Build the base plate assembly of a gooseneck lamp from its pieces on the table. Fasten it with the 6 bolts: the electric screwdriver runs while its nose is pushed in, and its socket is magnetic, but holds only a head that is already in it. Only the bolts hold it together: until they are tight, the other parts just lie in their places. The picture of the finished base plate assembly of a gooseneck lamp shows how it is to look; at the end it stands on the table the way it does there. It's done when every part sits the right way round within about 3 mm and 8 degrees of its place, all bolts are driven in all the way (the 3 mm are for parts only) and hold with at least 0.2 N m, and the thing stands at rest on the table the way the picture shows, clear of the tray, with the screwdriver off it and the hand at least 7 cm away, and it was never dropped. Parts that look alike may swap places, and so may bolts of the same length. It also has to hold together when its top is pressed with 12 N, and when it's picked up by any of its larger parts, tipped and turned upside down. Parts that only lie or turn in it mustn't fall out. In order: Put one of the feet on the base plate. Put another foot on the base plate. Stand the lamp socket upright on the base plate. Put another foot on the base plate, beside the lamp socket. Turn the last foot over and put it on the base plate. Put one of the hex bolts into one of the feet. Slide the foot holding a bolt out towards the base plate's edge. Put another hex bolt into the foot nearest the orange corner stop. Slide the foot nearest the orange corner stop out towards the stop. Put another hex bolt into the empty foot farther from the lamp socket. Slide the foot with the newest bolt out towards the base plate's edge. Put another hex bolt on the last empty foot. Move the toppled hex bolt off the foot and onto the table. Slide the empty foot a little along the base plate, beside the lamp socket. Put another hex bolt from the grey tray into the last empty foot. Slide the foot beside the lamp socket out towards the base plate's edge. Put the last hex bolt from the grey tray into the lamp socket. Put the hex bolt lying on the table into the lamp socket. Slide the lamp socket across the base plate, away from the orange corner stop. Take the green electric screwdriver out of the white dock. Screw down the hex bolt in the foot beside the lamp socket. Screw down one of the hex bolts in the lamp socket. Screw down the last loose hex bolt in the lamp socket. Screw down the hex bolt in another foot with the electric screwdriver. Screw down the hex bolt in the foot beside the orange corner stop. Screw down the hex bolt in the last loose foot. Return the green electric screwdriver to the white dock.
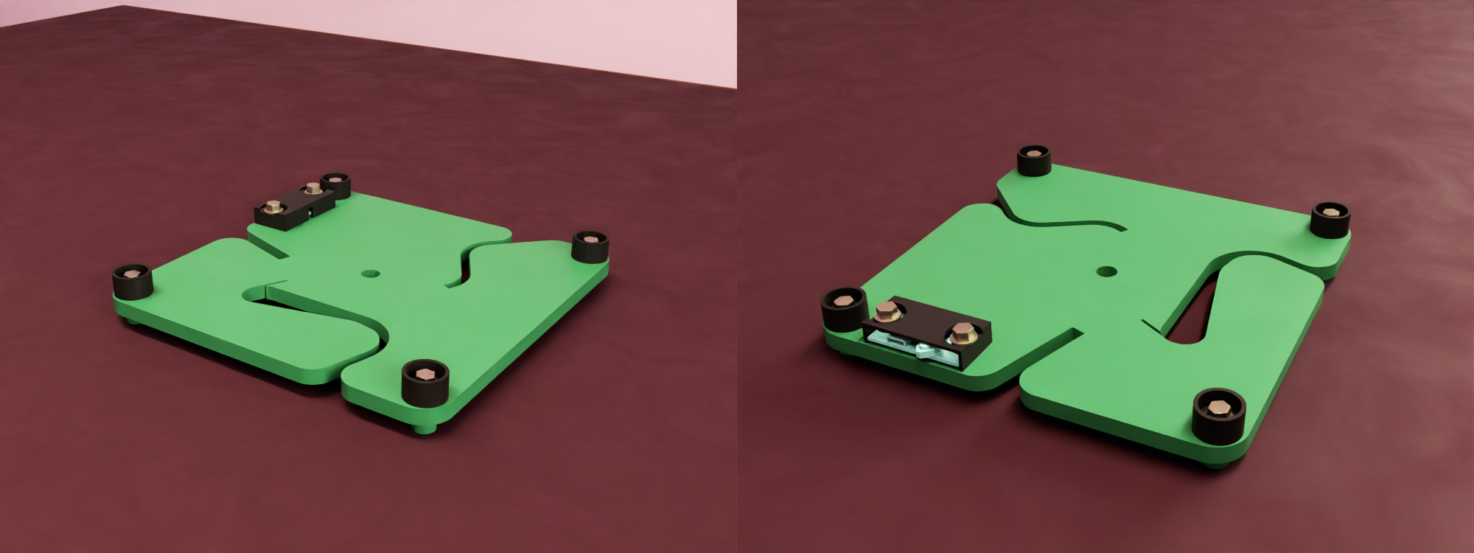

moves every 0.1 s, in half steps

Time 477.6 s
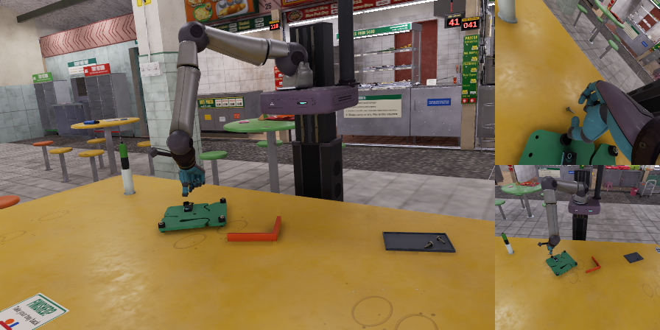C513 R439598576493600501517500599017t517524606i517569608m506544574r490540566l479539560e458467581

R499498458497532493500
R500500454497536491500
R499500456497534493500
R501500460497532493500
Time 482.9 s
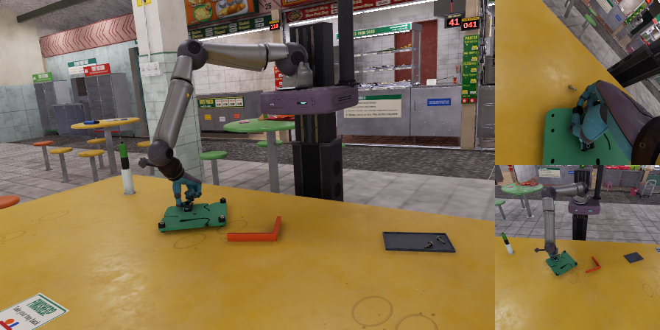C513 R438604564500600499546500589007t518531606i518561608m506544571r490541562l479539557e455480580

R487498487
R483498482
R484498484
R486498488
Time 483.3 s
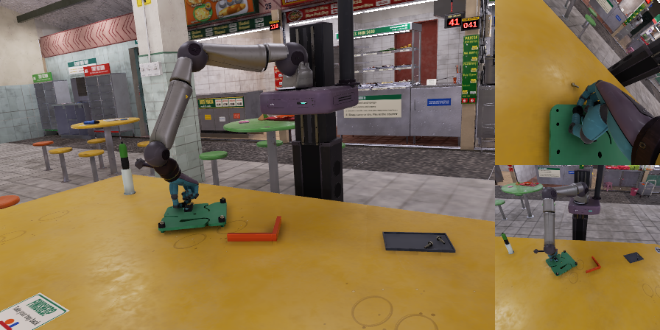C513 R436603561500600499546500589007t518531606i518561608m506544571r490541562l479539557e455482579

R491498492
R492498494
hold
R498500499
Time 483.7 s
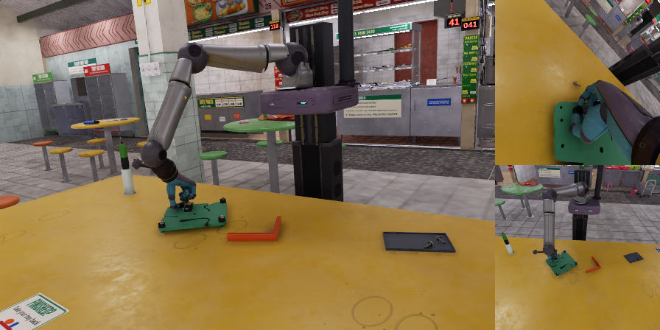C513 R434603560500600499546500589007t518531606i518561608m506544571r490541562l479539557e455483578

Rt500501500i500499500
Rt500499500i500501500
Rt500497500i500503500
Rt500495500i500505500
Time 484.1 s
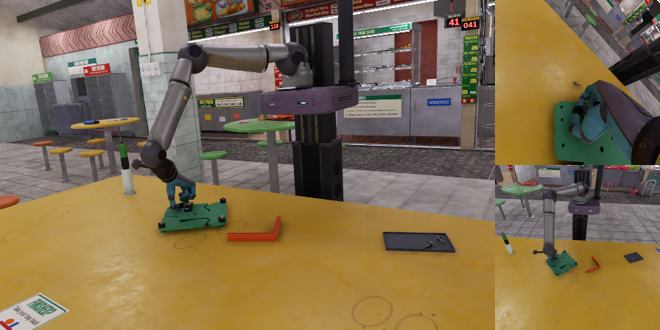C513 R434604560500600499546500589008t518530606i518562609m506544571r490541562l479539557e456483578

Rt499494501i499508500m500500501r500500501l500500501
Rt499497500i499506499m500500502r500500502l500500502
Rm500500503
Rr500500502
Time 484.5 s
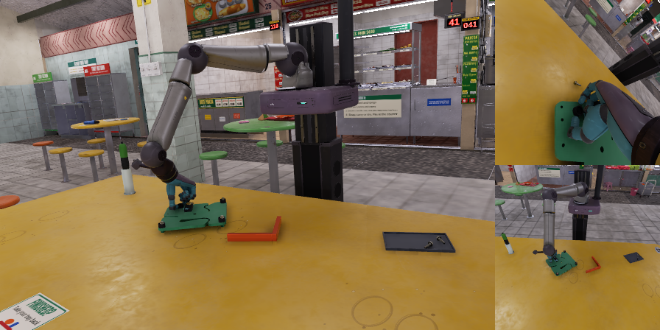C513 R434604560500600499546500589017t517525607i517570608m506544573r490541564l478539559e456483578

R502496501r500499502l500500501
R499492502m500500501
hold
hold
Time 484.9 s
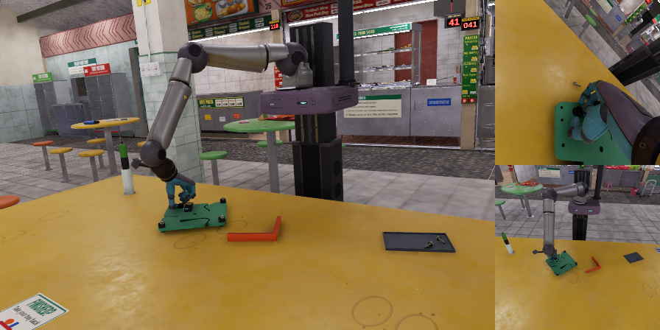C513 R434603560500600499546500589017t517525606i517570608m506544574r490540566l478539559e456482578

R502496501
hold
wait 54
R502494501
R502482501
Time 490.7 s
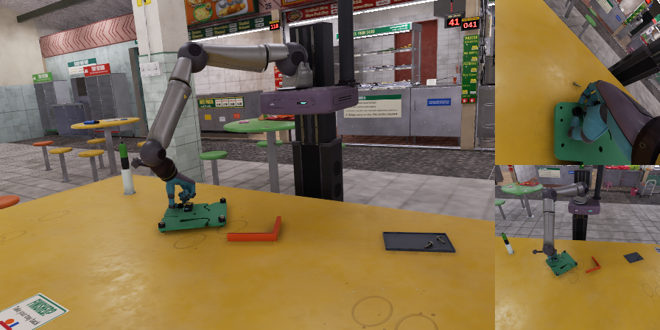C513 R434602560500600499546500589017t517525606i517570608m506544574r490540566l478539559e456482578

R502472501
R501466503
R501470503
R501480503
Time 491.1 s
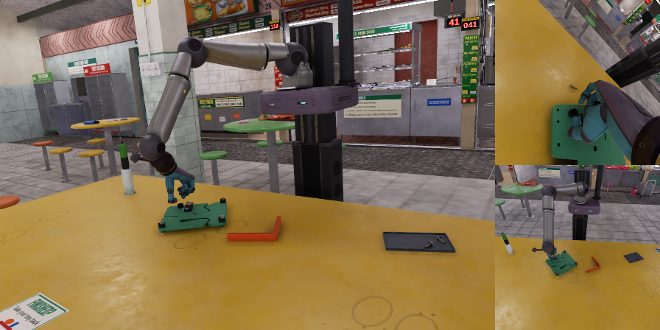C513 R433598560500600499546500589017t517525606i517570608m506544574r490540566l478539559e456478580

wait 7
R500498500
hold
R502496501
hold
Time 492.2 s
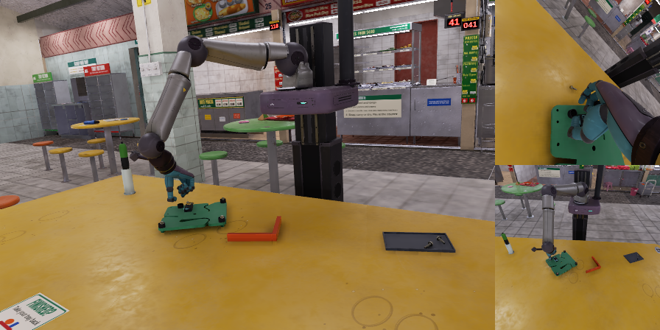C513 R433597560500600499546500589017t517525606i517570608m506544574r490540566l478539559e456477580

hold
Re508508503
Re510512507
Re513516509
Re515520513
Re519524515
R502500501e520528516
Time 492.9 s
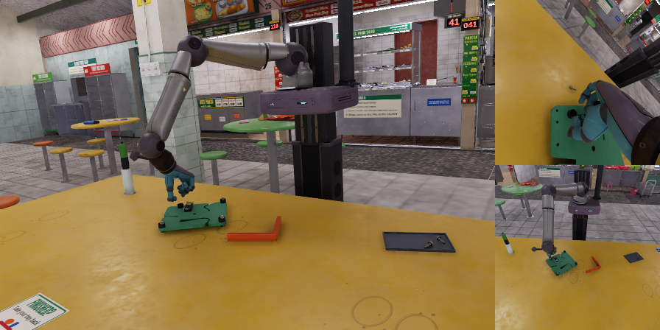C513 R433597560500600499546500589017t517525606i517570608m506544574r490540566l478539559e456477580

Re523530520
Re525532520
R502500501e526532518
Re526530518
Re526530518
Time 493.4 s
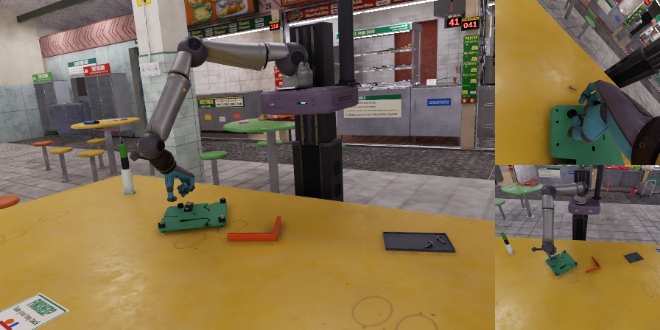C513 R433597560500600500546500589017t517525606i517570608m506544574r490540566l478539559e455478581

R502500501e528530516
Re529528515
Re529526515
Re528526512
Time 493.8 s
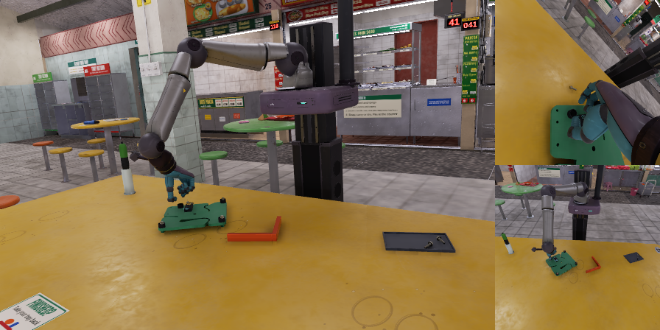C513 R433597560501600500546500589017t517525606i517570608m506544574r490540566l478539559e455478581

Re529524510
Re529524510
Re529524510
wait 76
R503498499
R507490497
R513478495
R521464490
R529456486
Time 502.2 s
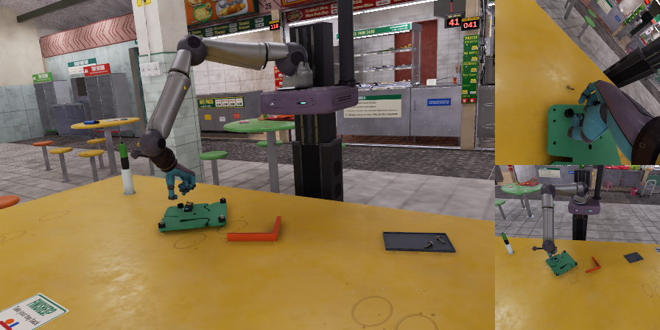C513 R435594559500600499546501589017t517525606i517570608m506544574r490540566l478539559e455476582

R530452484
R528452483
R523458487
R519466489
